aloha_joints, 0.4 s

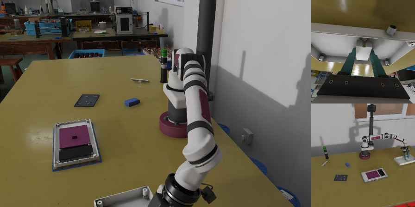R joints -75 73 40 -49 71 61, 252 559 809, 45 5 -89, -14 99 -2, 40. Camera 314 918 1303, -20 -89 -41, -97 22 0
[-1.317, 1.276, 0.701, -0.854, 1.237, 1.065, 0.50]

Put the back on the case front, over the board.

[-1.279, 1.094, 0.841, -0.786, 1.459, 0.554, 0.38]
